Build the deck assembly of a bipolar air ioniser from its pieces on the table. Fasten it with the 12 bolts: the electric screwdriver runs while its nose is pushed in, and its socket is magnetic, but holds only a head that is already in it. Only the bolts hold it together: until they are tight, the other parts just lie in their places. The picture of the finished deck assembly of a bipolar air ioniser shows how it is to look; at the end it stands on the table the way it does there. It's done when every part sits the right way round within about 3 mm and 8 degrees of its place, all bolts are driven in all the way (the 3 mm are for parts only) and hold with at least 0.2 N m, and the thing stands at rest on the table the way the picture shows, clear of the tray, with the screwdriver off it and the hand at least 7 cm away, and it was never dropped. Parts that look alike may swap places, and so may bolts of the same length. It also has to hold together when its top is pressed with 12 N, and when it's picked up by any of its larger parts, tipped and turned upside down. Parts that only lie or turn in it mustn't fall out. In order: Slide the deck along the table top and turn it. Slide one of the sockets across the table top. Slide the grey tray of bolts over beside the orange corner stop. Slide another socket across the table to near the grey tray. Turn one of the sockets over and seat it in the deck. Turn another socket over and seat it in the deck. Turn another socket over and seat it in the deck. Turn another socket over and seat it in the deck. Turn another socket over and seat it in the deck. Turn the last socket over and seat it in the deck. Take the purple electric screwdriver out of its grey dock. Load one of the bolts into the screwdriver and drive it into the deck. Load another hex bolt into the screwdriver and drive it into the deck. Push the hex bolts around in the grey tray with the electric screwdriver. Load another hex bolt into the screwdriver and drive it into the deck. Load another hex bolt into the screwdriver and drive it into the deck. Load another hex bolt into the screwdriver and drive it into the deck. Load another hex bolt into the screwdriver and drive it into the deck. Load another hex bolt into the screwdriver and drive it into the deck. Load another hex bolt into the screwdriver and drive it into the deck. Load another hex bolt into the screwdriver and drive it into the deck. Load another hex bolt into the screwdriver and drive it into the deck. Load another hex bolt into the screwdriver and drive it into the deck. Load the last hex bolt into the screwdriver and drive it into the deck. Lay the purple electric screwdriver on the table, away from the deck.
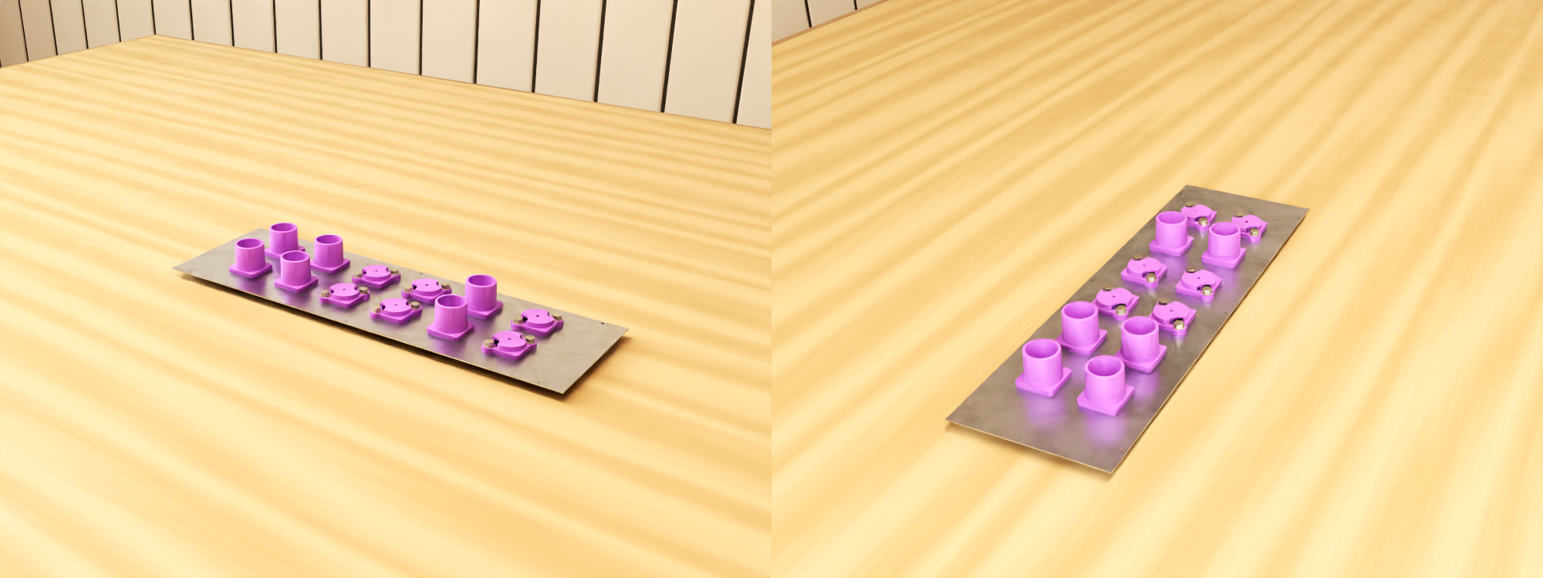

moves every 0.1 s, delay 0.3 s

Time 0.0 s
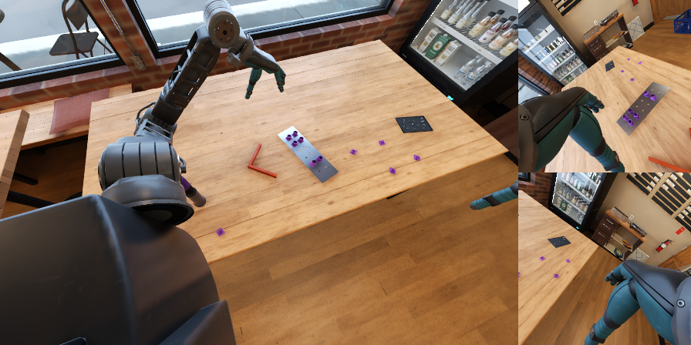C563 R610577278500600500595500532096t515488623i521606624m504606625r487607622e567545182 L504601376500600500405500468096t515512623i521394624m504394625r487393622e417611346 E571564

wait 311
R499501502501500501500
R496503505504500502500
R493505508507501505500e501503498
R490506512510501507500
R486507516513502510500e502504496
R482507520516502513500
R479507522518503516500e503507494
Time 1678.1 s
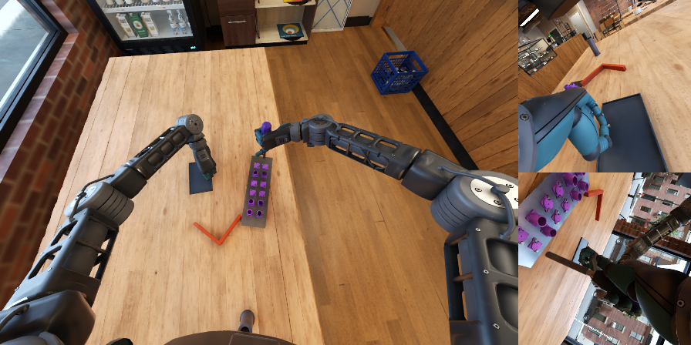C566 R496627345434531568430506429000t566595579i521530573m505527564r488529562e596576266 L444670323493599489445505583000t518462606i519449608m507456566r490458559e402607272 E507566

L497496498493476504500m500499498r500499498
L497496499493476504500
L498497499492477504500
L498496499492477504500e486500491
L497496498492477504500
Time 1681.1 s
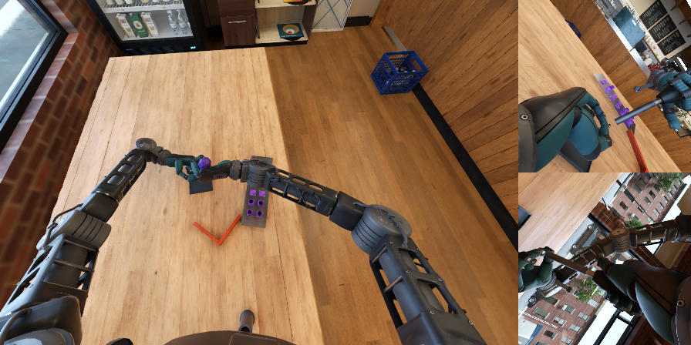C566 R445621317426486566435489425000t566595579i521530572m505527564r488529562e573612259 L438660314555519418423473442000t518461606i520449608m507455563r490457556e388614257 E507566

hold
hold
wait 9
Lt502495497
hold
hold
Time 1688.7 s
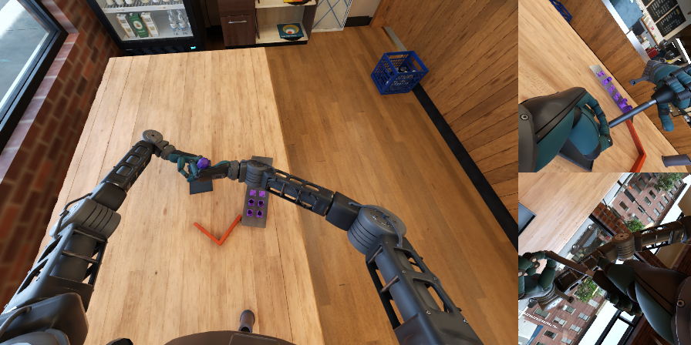C566 R444623318426487566435489425000t567595579i521530572m505527564r488529562e571613259 L438659314540522411417468455000t519461606i520449608m507455563r490457556e394612263 E507566

R502493499
R502495499 L500500500t500495498
R502497500
Lt500495497
Lt500495497
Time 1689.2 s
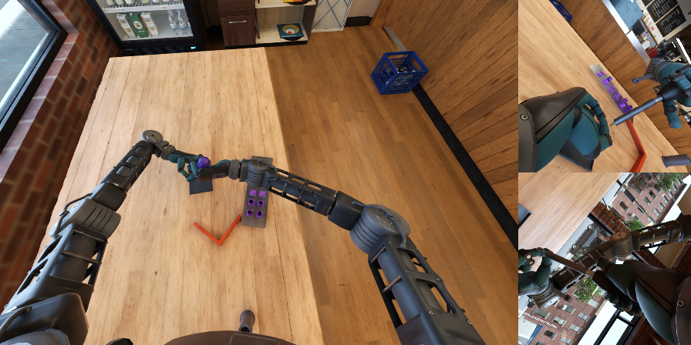C566 R445620317426486566435489425000t567595579i521530572m505527564r488529562e573612259 L438660314540522411417468455000t519460606i520450607m507455563r490457556e394612263 E507566

hold
hold
hold
hold
hold
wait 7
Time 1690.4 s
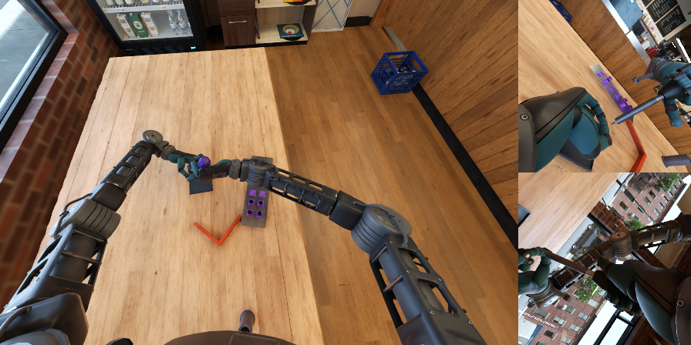C566 R445620317426486566435489425000t567595579i521530572m505527564r488529562e573612259 L438660314540522411417468455000t518460606i520450607m507455563r490457556e394612263 E507566

hold
R501499501 L500500501
R512498506498501495500 L500500504503501500500t500497498i500501498m500501502r500501502
R525497513496501490500 L501500509508502501500t499502499i499495500m500502507r500502506
R538499520494501486500 L515499516514503503500t499506501i499490501m500500507r500503507
R545504523493501484500e532450514 L530498521520504504500t499506501i498491501m500500506r500501506
R546506523493502483500 L537498521523505504500m500500505r500500505
R543505522493502483500 L538498520523505505500t500502500r500500503e504495507
R543506523493502484500 L536498520523505505500
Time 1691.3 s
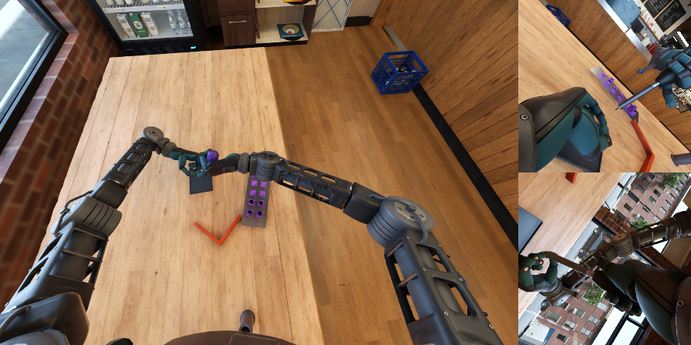C566 R457621323426502568432495427000t567595579i521530572m505527564r488529562e585597264 L441660319536536414416472453000t518463606i519443607m507456570r490460562e396610266 E507566

R545508523494501487500 L535498521523504505500
R547512520496501491500 L537498521523504504500
R547515515497500495500e514491494 L538499519523505504500
R542518512 L537500519523505504500
R535519510500500499500 L537500519523504504500
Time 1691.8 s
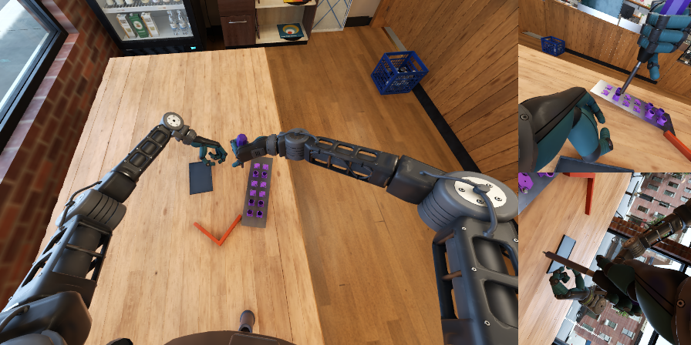C566 R484628341432528568430505429000t567595579i521530572m505527564r488529562e597578272 L463662337524572435414486452003t517466606i518440608m507456574r490460566e402610275 E507566

R521521505 L535500518522504505500
R508519501 L532499516521504504500
R500512500 L520499511514503502500
L507500504
R500500500
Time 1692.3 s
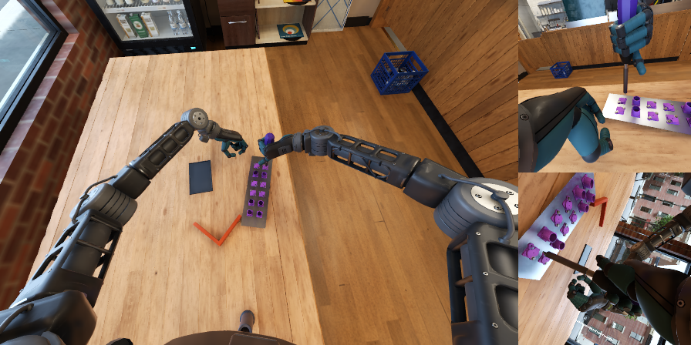C566 R502640346433531568430506428000t567595579i521530572m505527564r488529562e601583269 L484663349512595472410499457003t517466606i518440608m507456574r490460566e408610279 E507566

hold
hold
hold
hold
hold
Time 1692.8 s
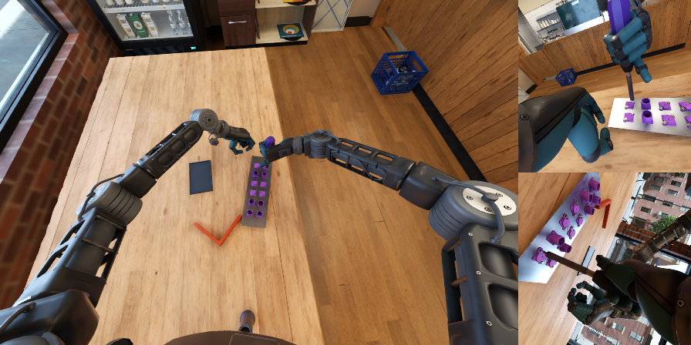C566 R500639340433531568430506429000t567595579i521530572m505527564r488529562e598582263 L484661345511597476409500458003t517466606i518440608m507456574r490460566e407609273 E507566

hold
hold
hold
hold
hold
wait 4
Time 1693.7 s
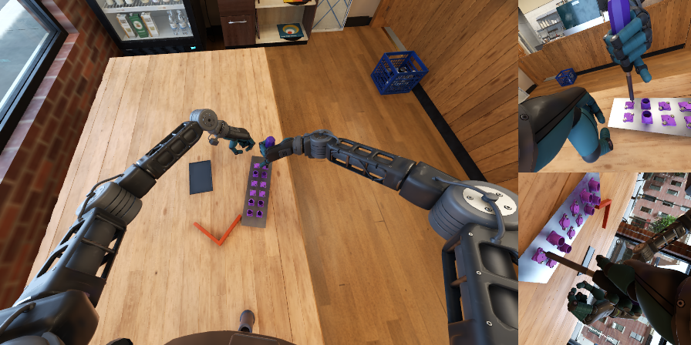C566 R500639340434531568430506429000t567595579i521530572m505527564r488529562e598582263 L484661344511597476409500458003t517466606i518440608m507456574r490460566e407609273 E507566

hold
hold
hold
hold
hold
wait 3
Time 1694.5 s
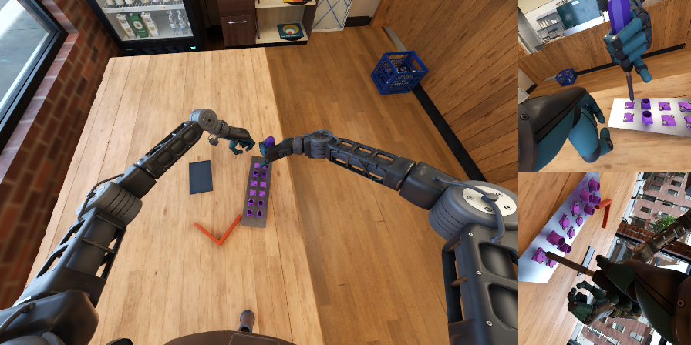C566 R500639340434531568430506429000t567595579i521530572m505527564r488529562e598582263 L484661344511597476409500458003t517466606i518440608m507456574r490460566e407609273 E507566

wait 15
R500500500
R501502500
R500502500
R500501500
R500500499
R501500499
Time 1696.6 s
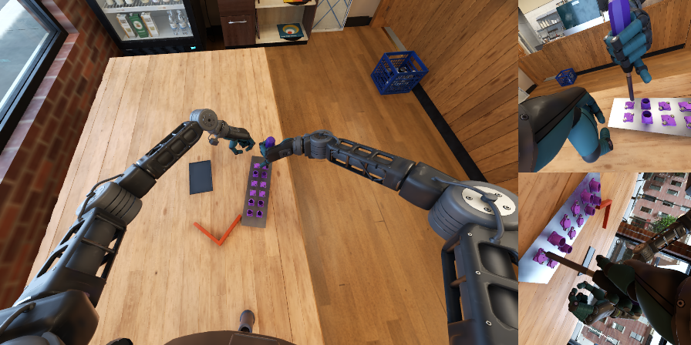C566 R500640340434531568430506429000t567595579i521530572m505527564r488529562e598582263 L484661344511597476409500458003t517466606i518440608m507456574r490460566e407609273 E507566

R502499500
R502499501
R500499502
R499500502
R498500501
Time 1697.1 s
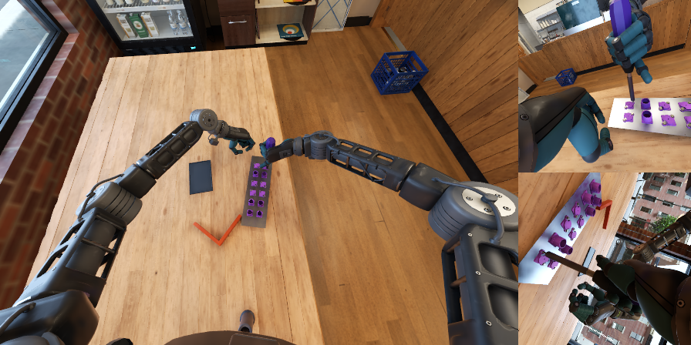C566 R501640340434531568430506429000t567595579i521530572m505527564r488529562e599582263 L484661344511597476409500458003t517466606i518440608m507456574r490460566e407609273 E507566

R498500499
R500500498
R502500498
R503500500
R502500501
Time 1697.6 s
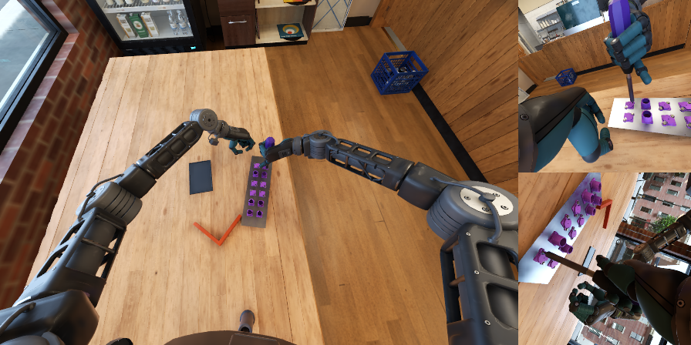C566 R500640340434531568430506429000t567595579i521530572m505527564r488529562e598582263 L484661345511597476409500458003t517466606i518440608m507456574r490460566e407609273 E507566

R500500502
R499500502
R499499501
R499499500
hold
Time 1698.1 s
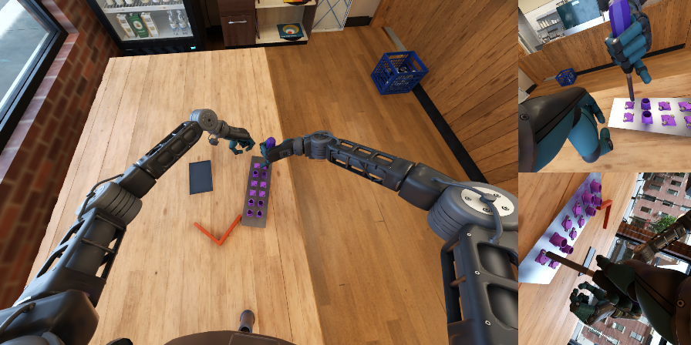C566 R500640340434531568430506429000t567595579i521530572m505527564r488529562e598582263 L484661344511596476409500458003t517466606i518440608m507456574r490460566e407609273 E507566

R501500500
hold
hold
R500500500
hold
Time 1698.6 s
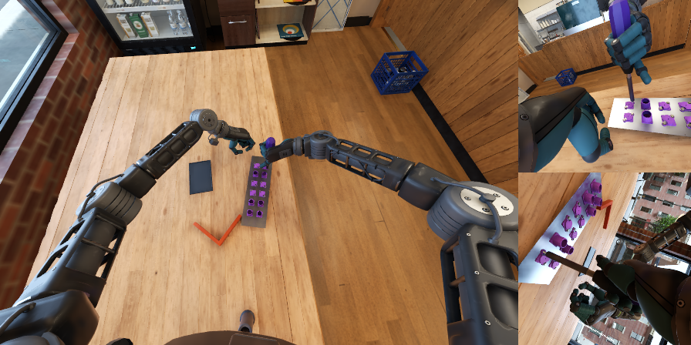C566 R500640340434531568430506429000t567595579i521530572m505527564r488529562e598582263 L484661344511597476409500458003t517466606i518440608m507456574r490460566e407609273 E507566

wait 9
R500500500
hold
R499500500
hold
R500500499
hold
R501501500
hold
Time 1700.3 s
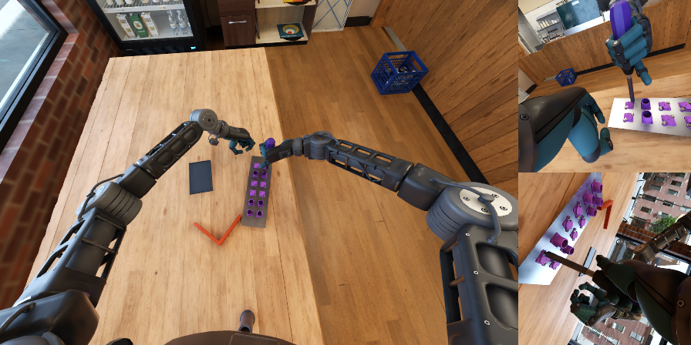C566 R500641340434531568430506429000t567595579i521530572m505527564r488529562e598583263 L484661345511597476409500458003t517466606i518440608m507456574r490460566e407609273 E507566

R500500501
R499499502
R499499501
R499499500
R501500499
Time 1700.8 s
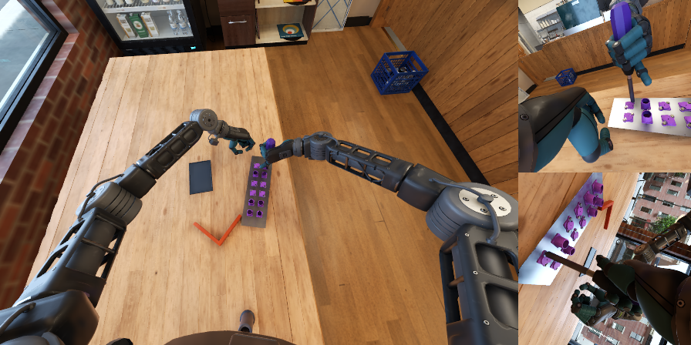C566 R500641340433531568430506429000t567595579i521530572m505527564r488529562e598583263 L484661344511596476409500458003t517466606i518440608m507456574r490460566e407609273 E507566

R501500498
R501500499e500497501
R501500501
R500501501
hold
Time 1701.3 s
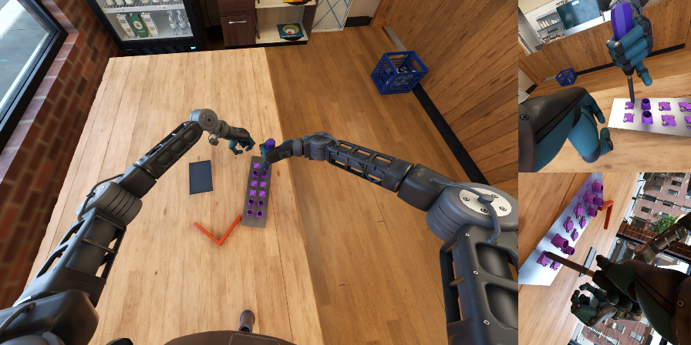C566 R500641340434531568430507429000t567595579i521530572m505527564r488529562e598583263 L484661345511597476409500458003t517466606i518440608m507456574r490460566e407609273 E507566

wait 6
R500501499
R500502500
R500503500
R500505500
R500505500
R500505500
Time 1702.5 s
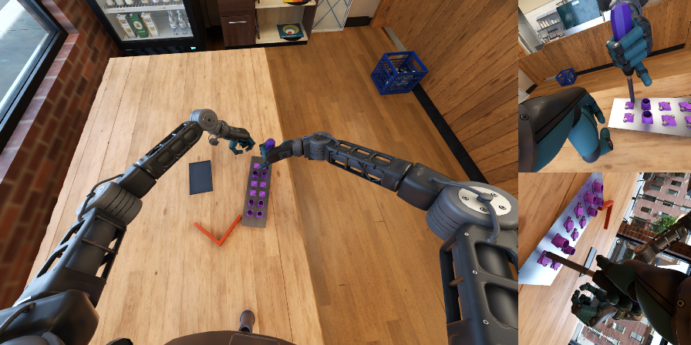C566 R502644346433531568430506429000t567595579i521530572m505527564r488529562e600585269 L486663351511597476409500458003t517466606i518440608m507456574r490460566e409611279 E507566

hold
hold
R500504499
hold
R500504499
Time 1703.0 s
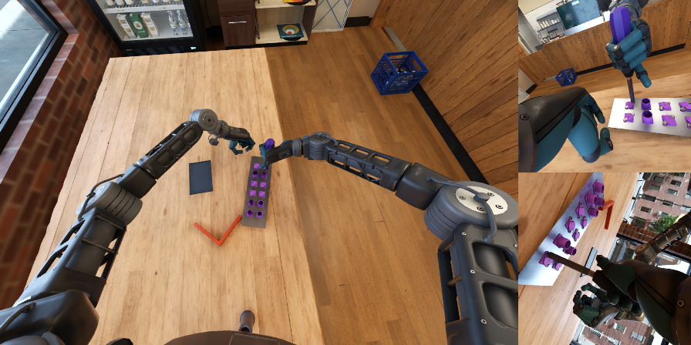C566 R502645346434532568430506429000t566595579i521530572m505527564r488528562e599585269 L486663351511597476409500458003t517466606i518440608m507456574r490460566e409611279 E507566

R500504499
hold
hold
R500504499
hold
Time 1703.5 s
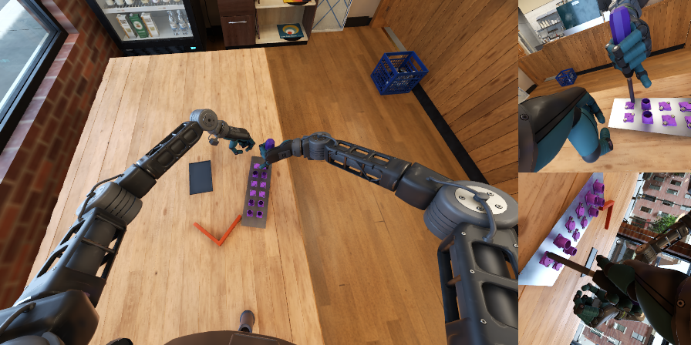C566 R502645346434532568430506429000t566595579i521530572m505527564r488528562e599585269 L486663351511597476409500458003t517466606i518440608m507456574r490460566e409611279 E507566

hold
hold
R500504499
hold
hold
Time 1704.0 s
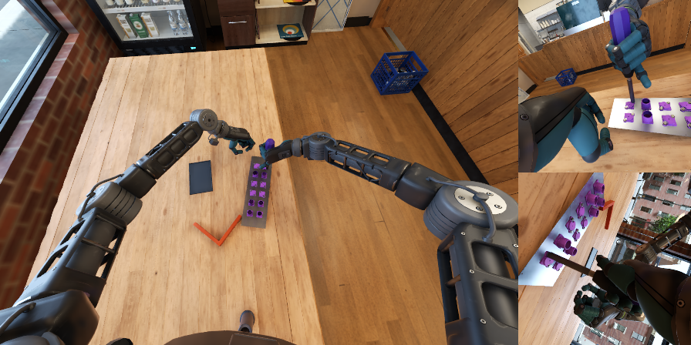C566 R502645346434532568430506429000t566595579i521530572m505527564r488528562e599585269 L486663351511597476409500458003t517466606i518440608m507456574r490460566e409611279 E507566

R499504499
hold
hold
R500504499
hold
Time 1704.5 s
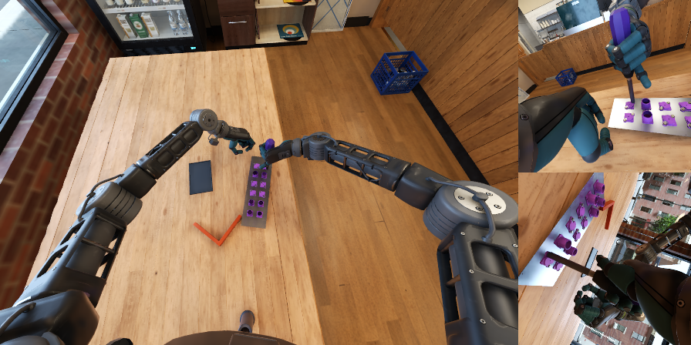C566 R502645346434533567430506429000t566595579i521530572m505527564r488528562e599585269 L486663351511597476409500458003t517466606i518440608m507456574r490460566e409611279 E507566

hold
hold
hold
hold
hold
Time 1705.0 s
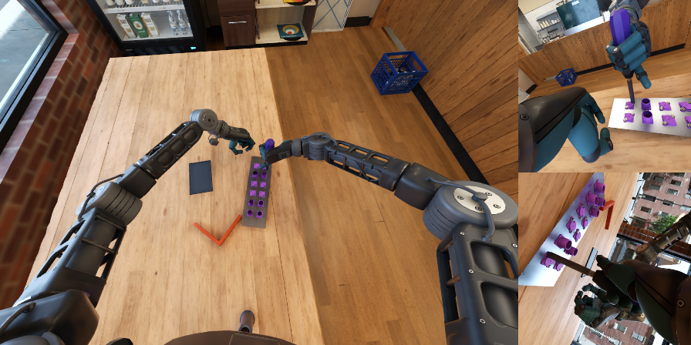C566 R502645346434533567430506429000t566595579i521530572m505527564r488528562e599585269 L486663351511597476409500458003t517466606i518440608m507456574r490460566e409611279 E507566

hold
hold
hold
hold
hold
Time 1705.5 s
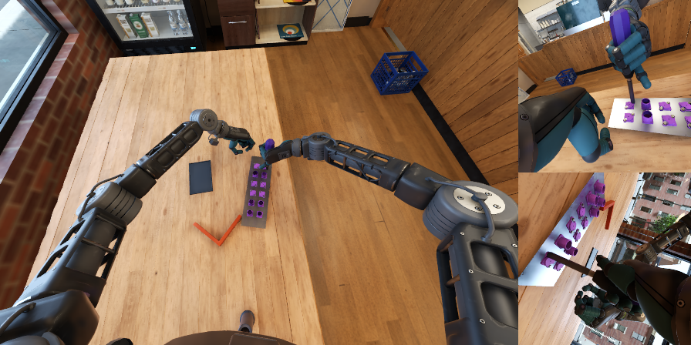C566 R502645346434533567430506429000t566595579i521530572m505527564r488528562e599585269 L486663351511597476409500458003t517466606i518440608m507456574r490460566e409611279 E507566

hold
hold
hold
hold
R500502499
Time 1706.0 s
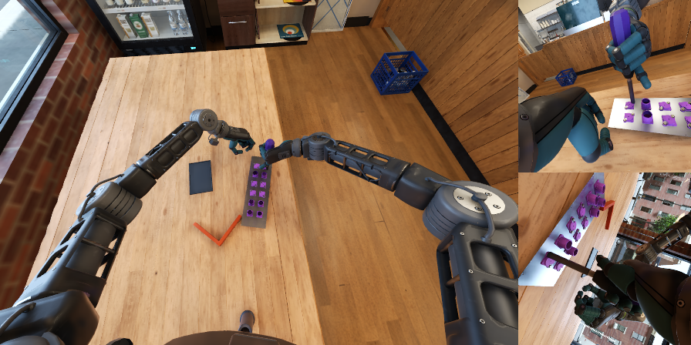C566 R502645346434532568430506429000t566595579i521530572m505527564r488528562e599585269 L486663351511597476409500458003t517466606i518440608m507456574r490460566e409611279 E507566

R500500499
R501499498
R501499498
R500499499
hold
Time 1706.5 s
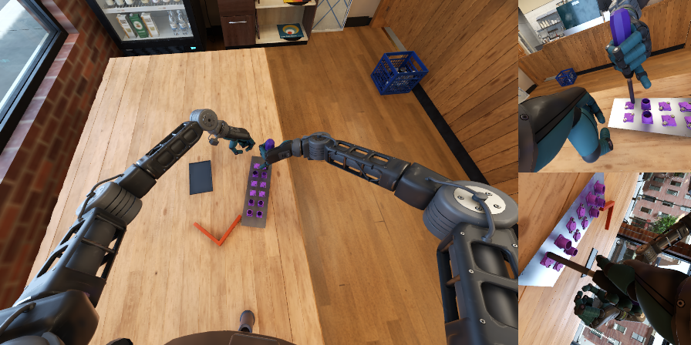C566 R502645346434532567430506428000t567595579i521530573m505527564r488529562e599585269 L486663351511597476409500458003t517466606i518440608m507456574r490460566e409611279 E507566

hold
hold
hold
L500500500
hold
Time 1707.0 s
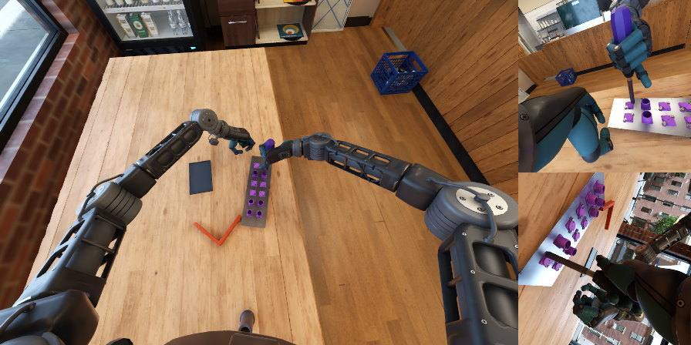C566 R500643340434531568430507429000t567595579i521530573m505527564r488529562e597583263 L484661345511597476409500458003t517466606i518440608m507456574r490460566e407609273 E507566

hold
hold
hold
hold
hold
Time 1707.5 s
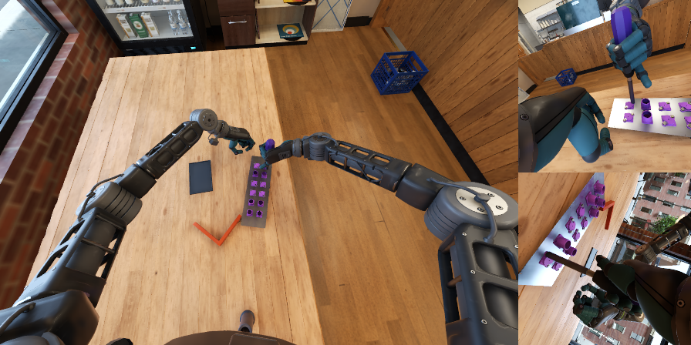C566 R500643340434531568430507429000t567595579i521530573m505527564r488529562e597583263 L484661345511597476409500458003t517466606i518440608m507456574r490460566e407609273 E507566

hold
hold
hold
hold
hold
